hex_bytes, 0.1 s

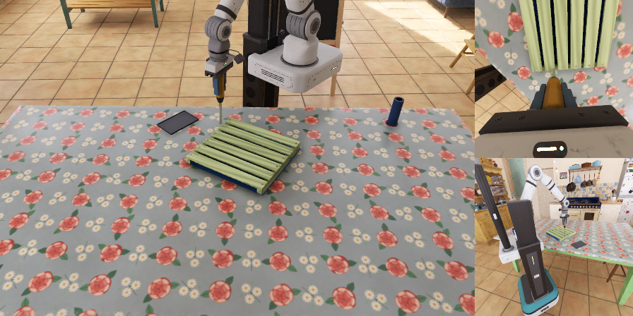R -64 704 1236, -1 100 0, -52 0 -85, 29. Base. Camera 1672, 0 64 77, 100 0 0

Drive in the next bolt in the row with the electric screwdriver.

7FD7D781E800800800EB8800800800
